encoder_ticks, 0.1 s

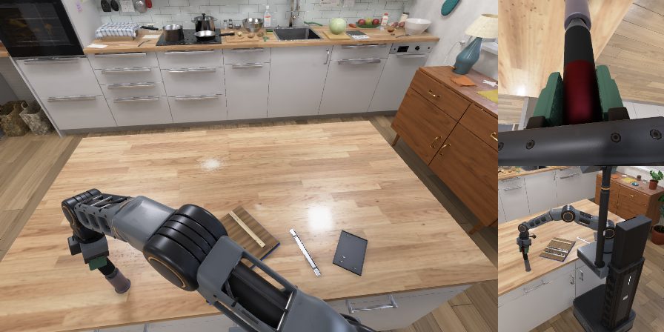R joints -57 59 56 16 59 108, 364 553 200, -14 23 -96, -85 -53 -1, 35. Torso joints 555. Base. Camera 23 161 829, 73 -5 -68, -7 -100 0
1398,2720,2682,2229,2719,3271,35,555,0,0,2048

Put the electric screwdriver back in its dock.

1398,2727,2679,2230,2717,3270,0,556,0,0,2048
